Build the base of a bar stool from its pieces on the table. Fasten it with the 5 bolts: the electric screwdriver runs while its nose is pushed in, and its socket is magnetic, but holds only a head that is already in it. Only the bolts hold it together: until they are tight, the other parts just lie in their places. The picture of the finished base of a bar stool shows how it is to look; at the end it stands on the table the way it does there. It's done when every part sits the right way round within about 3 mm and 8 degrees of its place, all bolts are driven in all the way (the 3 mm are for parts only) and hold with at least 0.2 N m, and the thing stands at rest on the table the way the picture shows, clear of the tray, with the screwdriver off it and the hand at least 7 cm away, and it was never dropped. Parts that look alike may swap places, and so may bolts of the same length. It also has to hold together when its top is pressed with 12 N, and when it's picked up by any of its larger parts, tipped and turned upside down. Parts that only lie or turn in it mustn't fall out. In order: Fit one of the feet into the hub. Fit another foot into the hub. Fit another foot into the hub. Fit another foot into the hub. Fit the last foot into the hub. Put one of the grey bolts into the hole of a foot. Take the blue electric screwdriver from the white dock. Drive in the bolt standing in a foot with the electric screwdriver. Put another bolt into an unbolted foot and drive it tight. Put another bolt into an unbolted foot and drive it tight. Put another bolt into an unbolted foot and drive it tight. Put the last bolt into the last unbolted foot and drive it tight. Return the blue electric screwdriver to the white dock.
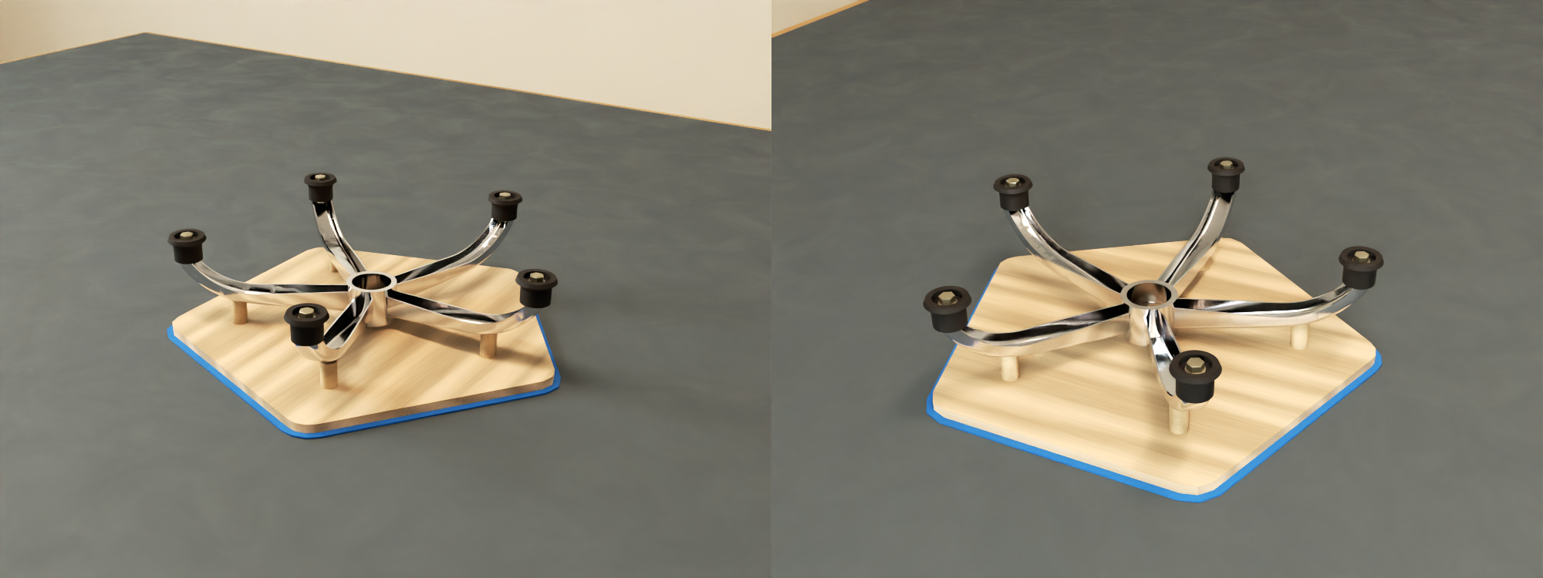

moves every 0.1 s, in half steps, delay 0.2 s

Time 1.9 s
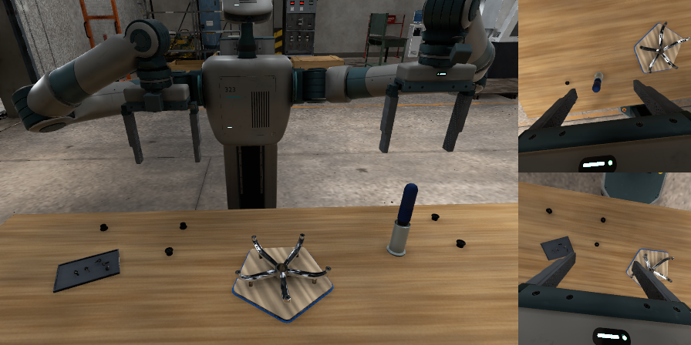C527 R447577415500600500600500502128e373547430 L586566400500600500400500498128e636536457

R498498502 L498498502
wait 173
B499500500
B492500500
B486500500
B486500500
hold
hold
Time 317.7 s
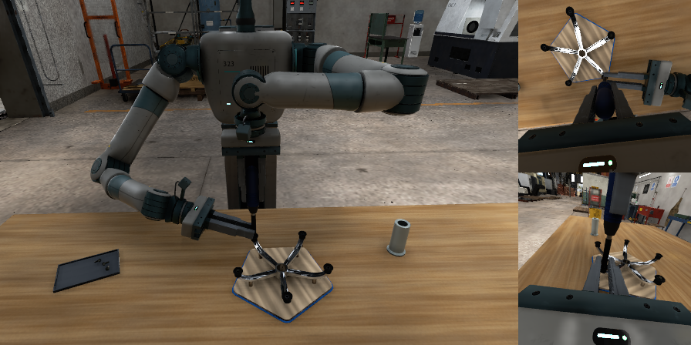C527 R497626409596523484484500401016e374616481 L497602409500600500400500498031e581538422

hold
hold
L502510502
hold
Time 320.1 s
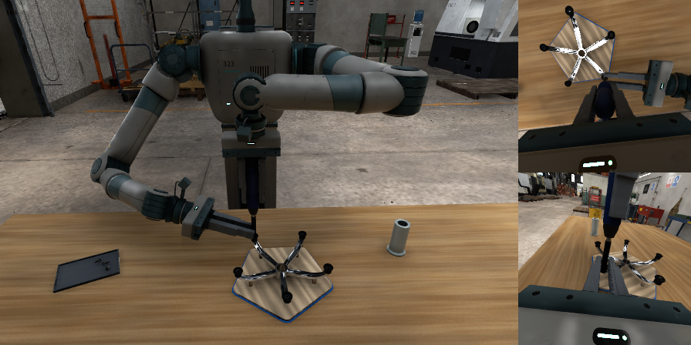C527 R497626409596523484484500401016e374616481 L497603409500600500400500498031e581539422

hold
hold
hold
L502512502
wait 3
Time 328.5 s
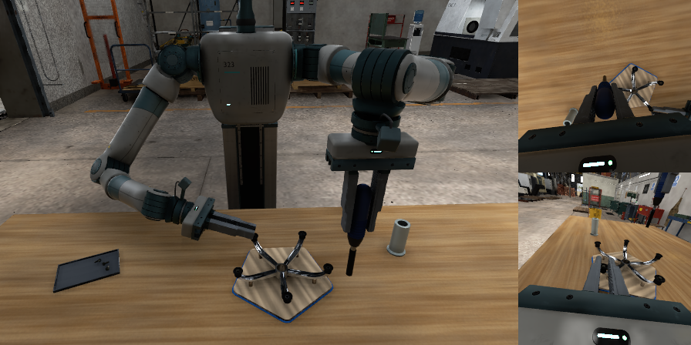C527 R497626409596523484484500401016e374616481 L545587360500600500400500498031e596534428

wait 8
R498510504500500504505
R496494504
R492472504502500504507
R470454500510502512500
R440440493520506520500
R406458489534510532500
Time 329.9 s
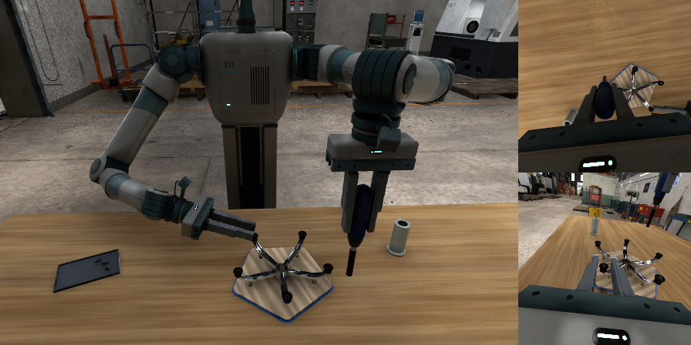C527 R497625409596524484484500401028e371614480 L546587360500600500400500498031e596534428

R384480485546516541500
R370502480551522547500
R362514478551526549500
R358518476549530551500
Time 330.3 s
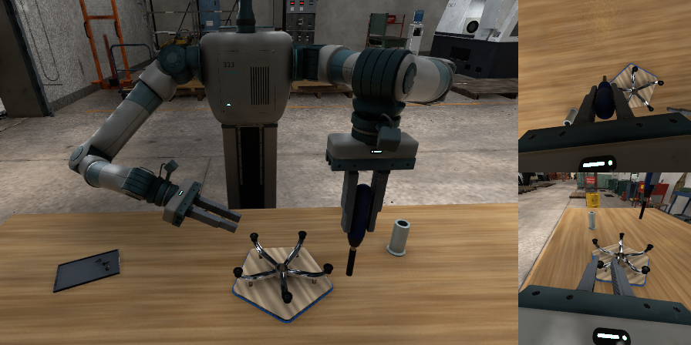C527 R482619407589544485476516404028e358597474 L545587360500600500400500498031e596534428

R358518476547532553500
R358518476545536553500
R356516476543538553500
R356516476539542554500
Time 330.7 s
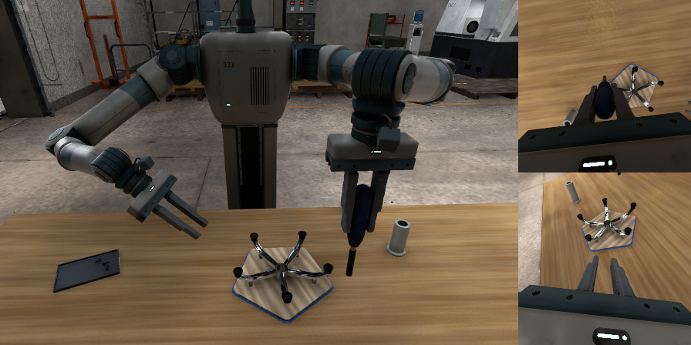C527 R459622403570570488454532417028e351583470 L545587360500600500400500498031e596534428

R356512476535544554500
R358512478529544554500
R362512478525544554500
R378518482521540548500
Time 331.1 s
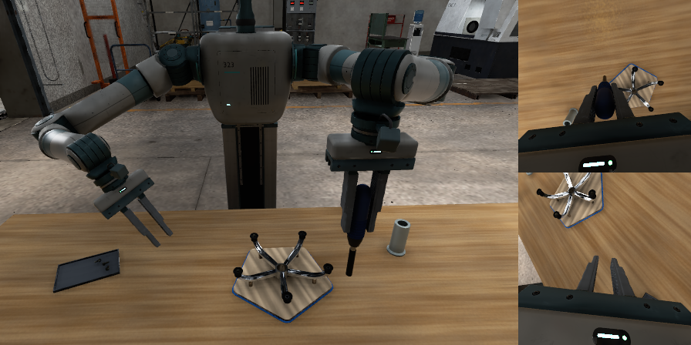C527 R432625398540591493424529442028e349574466 L545587360500600500400500498031e596534428

R394524483517536542500
R414536487512530534500
R430546491508524530500
R446552493504518524500
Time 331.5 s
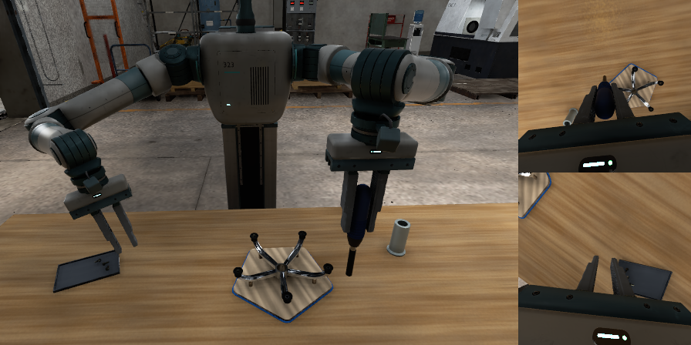C527 R415628395517598497409515460028e350570463 L545587360500600500400500498031e596534428

R456554493504514520500
R468546496502512514500
R476536498502508510500
R486522500500506506500
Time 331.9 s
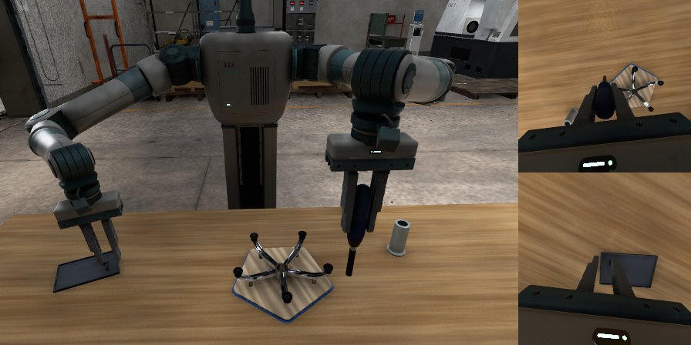C527 R405637393504600499404504471028e351572462 L545587360500600500400500498031e596534428

R494510500500502504500
hold
hold
hold
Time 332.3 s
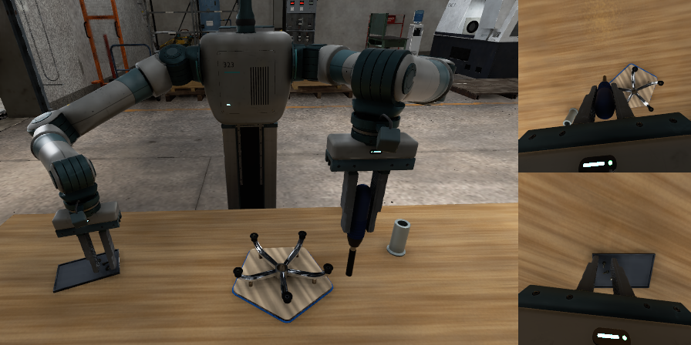C527 R403641392500600500403500474028e352573462 L545587360500600500400500498031e596534428

hold
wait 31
R500498502496500500488
R500500502484498496500
R502502504478496494500
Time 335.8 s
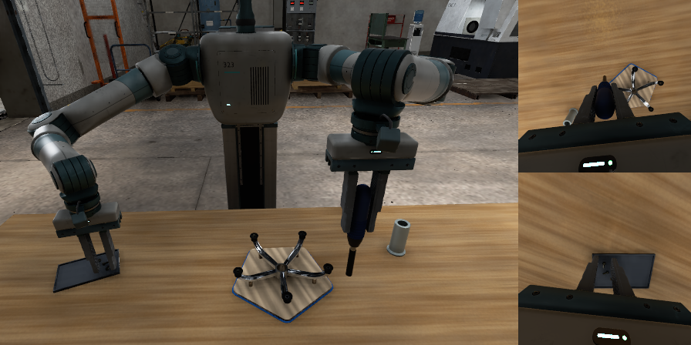C527 R403641392500600500404500474015e352573462 L545587360500600500400500498031e596534428

R500506504
R502508502
R502512500
R502512500498500500500
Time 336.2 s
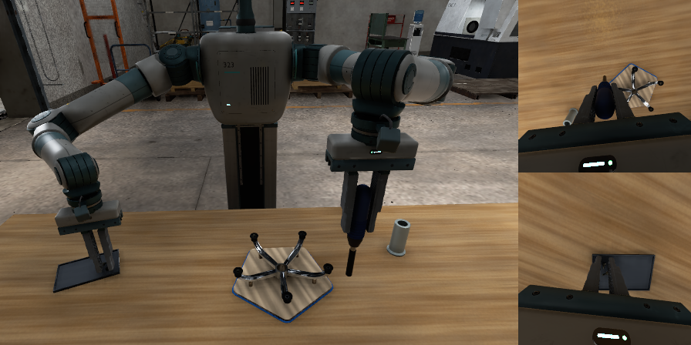C527 R403642393503600491404500472016e348573467 L545587360500600500400500498031e596534428

R502512502 L502498502
R502510504
hold
R500498502
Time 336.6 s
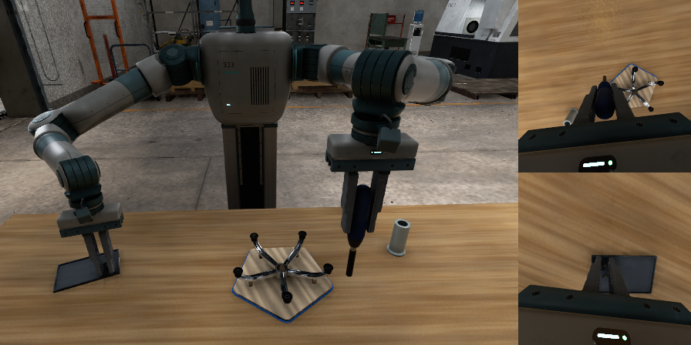C527 R403644392503599490404500472016e348574467 L545587360500600500400500498031e596534428

hold
hold
hold
hold
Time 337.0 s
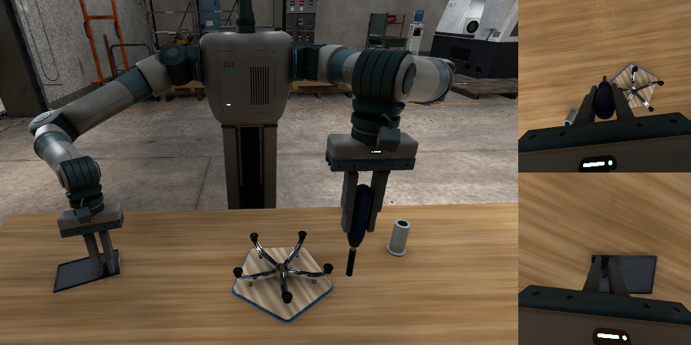C527 R403644392503599489404500472016e348574468 L545587360500600500400500498031e596534428

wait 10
R500498504500500500484
hold
hold
hold
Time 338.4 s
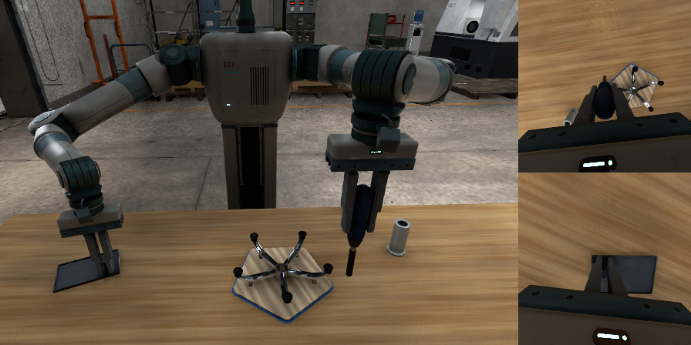C527 R403644393503599489404500472009e348574468 L545587360500600500400500498031e596534428

R502490502
R506470500504498500500
R510444498506496498500
R520412496506492496500
R534398492506488490500
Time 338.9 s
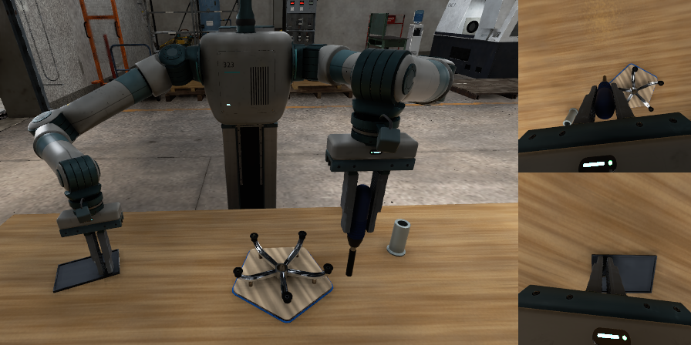C527 R403642393504599490404501472009e348573466 L545587360500600500400500498031e596534428

R566402485502480482500
R596422477500472472500
R622450470496466464500
R636472464492462460500
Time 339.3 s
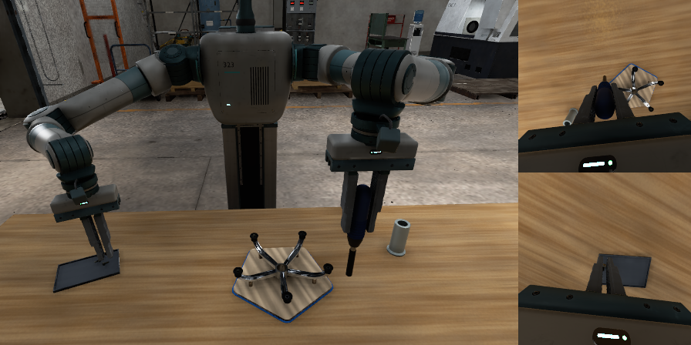C527 R410627391511599494407508464009e351569461 L545587360500600500400500498031e596534428

R640486462487462456500
R642490462481462456500
R642488462477464454500
R644486462473466454500
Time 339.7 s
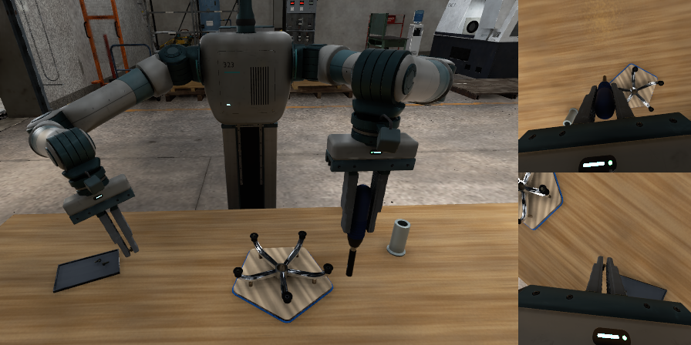C527 R434622384537593494423527442009e358574455 L545587360500600500400500498031e596534428

R644488462471468456500
R644488462467470456500
R642488462465470456500
R638486462463472456500
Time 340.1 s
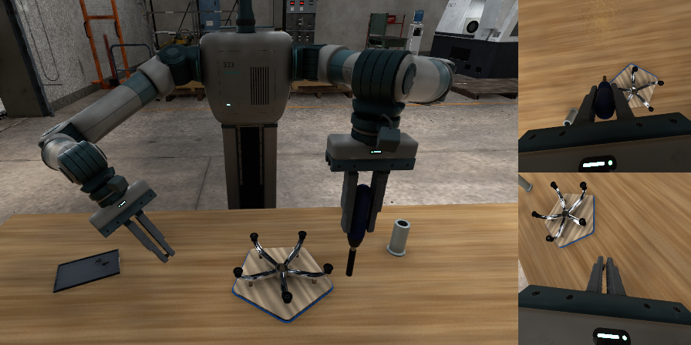C527 R458620377560579491444534424009e367582451 L545587360500600500400500498031e596534428

R635484460463474456500
R633484460461478458500
R635484458459480457500
R633484460459482457500
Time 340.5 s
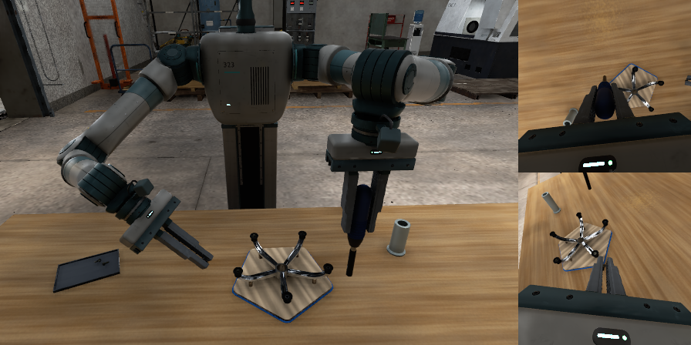C527 R478618371578562488463529412009e379593448 L546587360500600500400500498031e596534428

R624488464460484462500
R608492467462488466500
R590502475468492472500
R574508481474496478500
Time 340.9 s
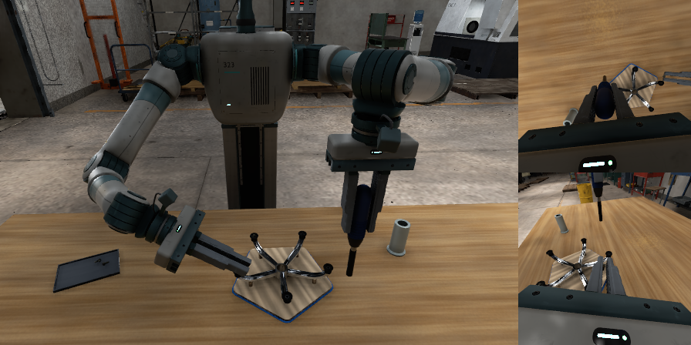C527 R500616365591539486479515403009e396603447 L546587360500600500400500498031e596534428

R560518485482498484500
R548522489486498488500
R536522490488498490500
R526518494
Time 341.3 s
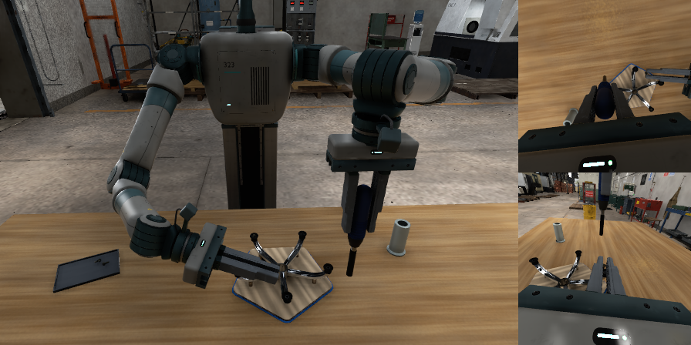C527 R513618361596524485483503401009e409608447 L546587360500600500400500498031e596534428

R514512498
hold
hold
hold
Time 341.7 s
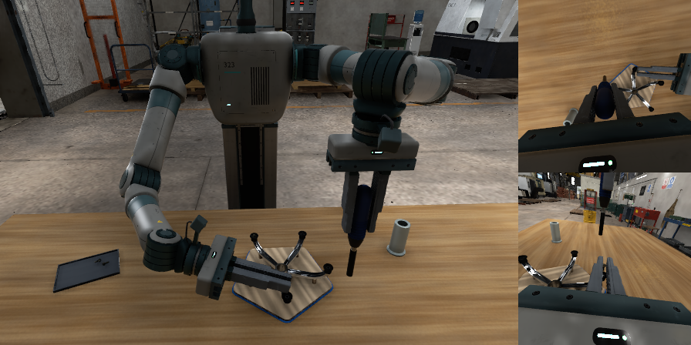C527 R516621360597521485484500401009e413610447 L546587360500600500400500498031e596534428

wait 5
R500496502498500498500
hold
hold
R500498502500500500500
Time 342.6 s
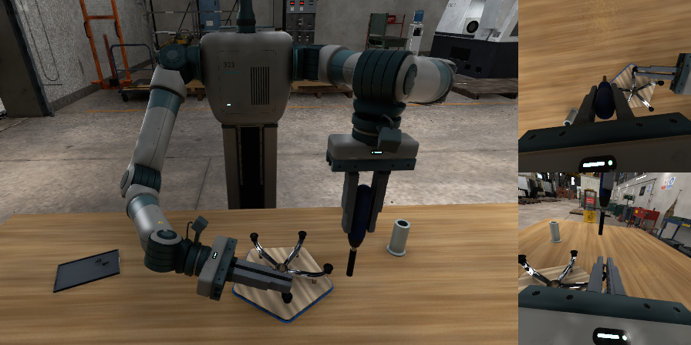C527 R516621360597521484484500401009e413610447 L546587360500600500400500498031e596534428

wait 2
R498502502
R496506502
R496508502
R498508502
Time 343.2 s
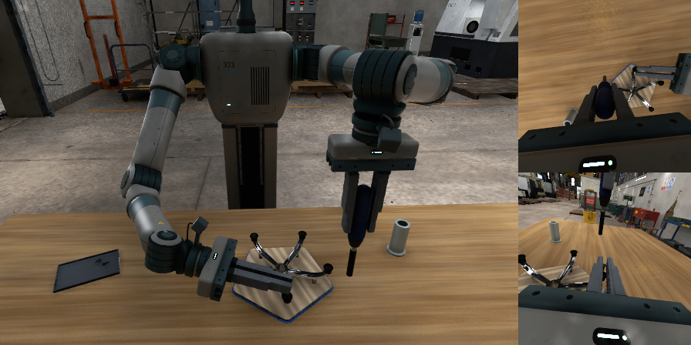C527 R516622360597521484484500401009e414610447 L546587360500600500400500498031e596534428

R500508502
R500508502
R500508502
R500506504
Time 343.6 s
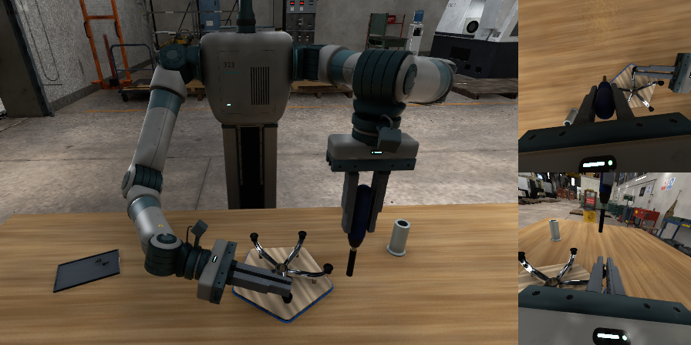C527 R516624360597521485484500401009e414610447 L546587360500600500400500498031e596534428

R498506504
R498504504
hold
R500502502
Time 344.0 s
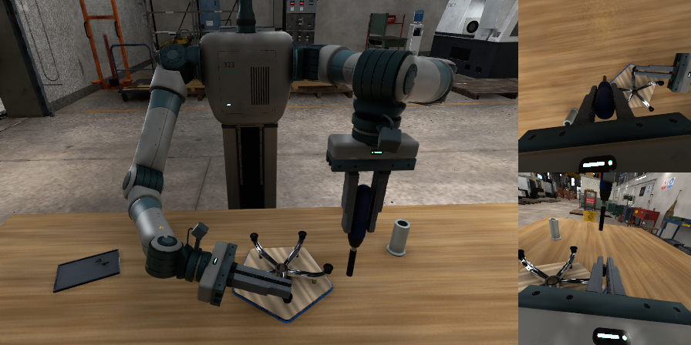C527 R516625360597521484484500401009e414611448 L546587360500600500400500498031e596534428

hold
hold
hold
hold
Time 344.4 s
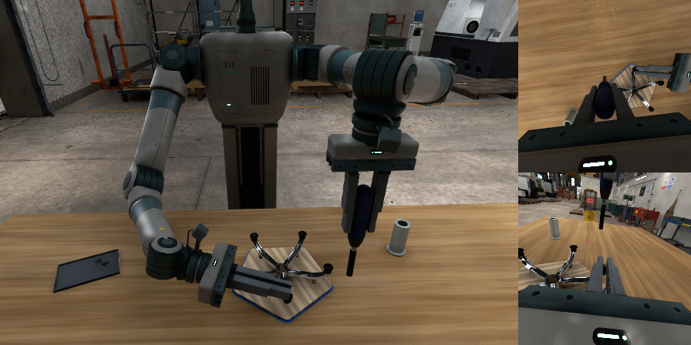C527 R516626360597521484484500401009e415611448 L546587360500600500400500498031e596534428

hold
hold
hold
hold
R498500502500500500514
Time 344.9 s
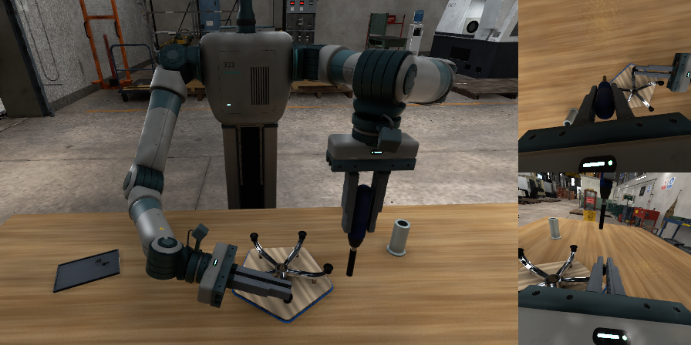C527 R516626360597521484484500401009e415611448 L546587360500600500400500498031e596534428

R498500502500500500507
hold
hold
hold
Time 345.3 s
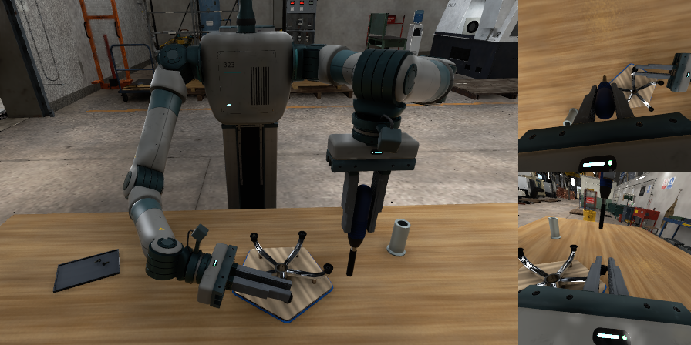C527 R516626360597521485484500401016e415611448 L546587360500600500400500498031e596534428

R496498504
R492498504
R492502504
R496506504
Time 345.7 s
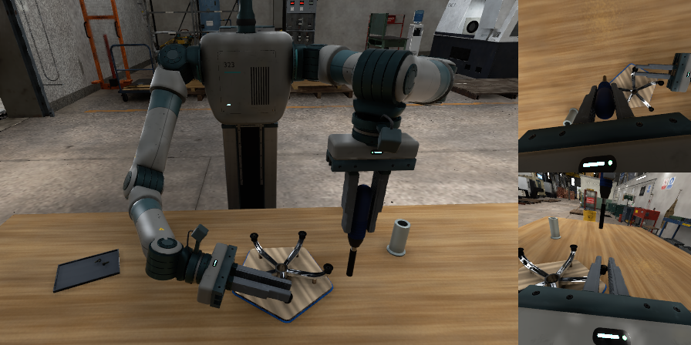C527 R516626360597521484484500401016e414611448 L546587360500600500400500498031e596534428

R498510504
R500512504
hold
hold
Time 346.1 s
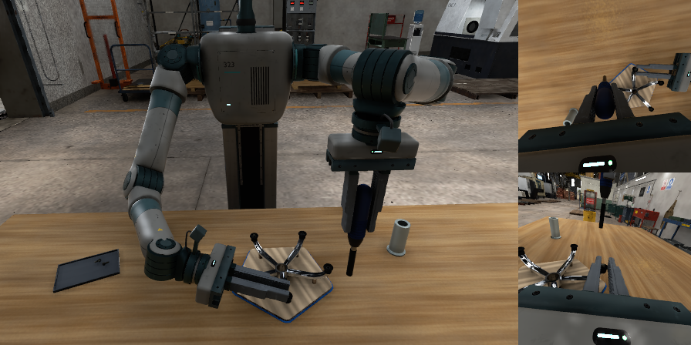C527 R515626360597520484484500401016e415611448 L546587360500600500400500498031e596534428

hold
hold
hold
hold
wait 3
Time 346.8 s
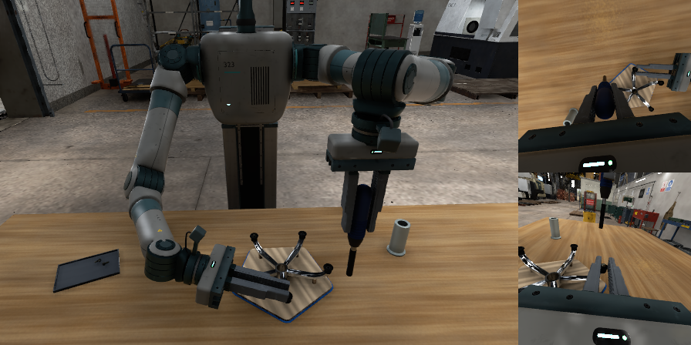C527 R515626360597519484484500401016e415611448 L546587360500600500400500498031e596534428

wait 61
R500512504
R500514504
R500516504
hold
hold
hold
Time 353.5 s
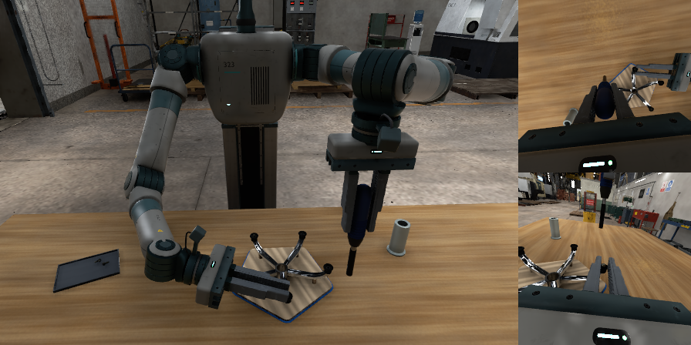C527 R515626360597519484484500401016e415612448 L546587360500600500400500498031e596534428

hold
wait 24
L490500500
L470504500
L442510497
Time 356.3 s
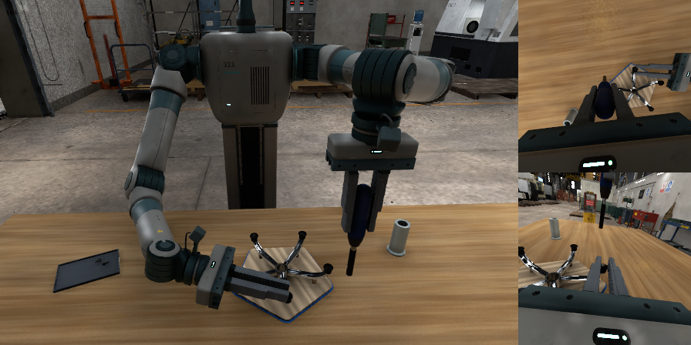C527 R515626360597519484484500401016e415612448 L546587360500600500400500498031e596534428

L416516495
L404520495
L406520497
L420522499
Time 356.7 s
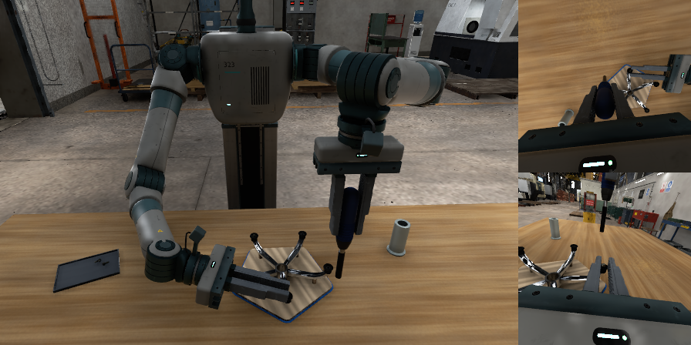C527 R515626360597519484484500401016e415612448 L536589359500600500400500498031e588535424

L434524503
L448526505
L460524506
L472516504
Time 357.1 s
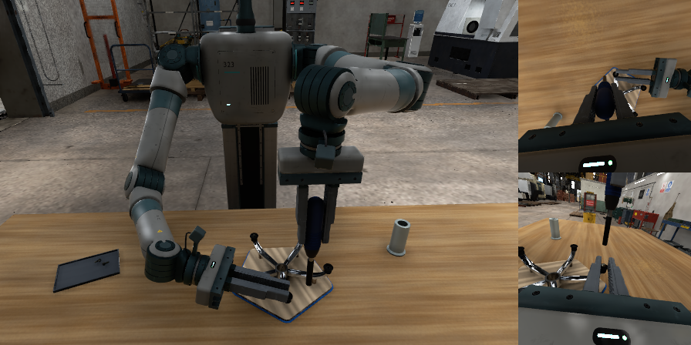C527 R515626360597519484484500401016e415612448 L522594359500600500400500498031e579537422

hold
hold
L500500502
hold
